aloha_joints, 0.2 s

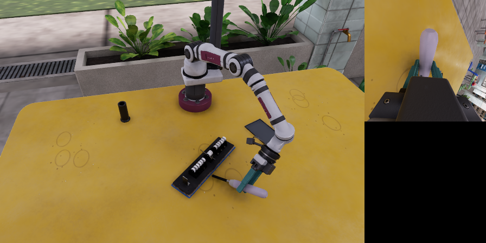R joints -21 70 55 -69 72 5, 574 49 47, 29 -59 -75, 27 -71 66, 29. Camera 1053 -237 860, -73 11 -68, 18 98 -2
[-0.367, 1.221, 0.956, -1.199, 1.262, 0.090, 0.37]

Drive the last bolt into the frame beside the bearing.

[-0.368, 1.209, 0.978, -1.201, 1.254, 0.102, 0.00]
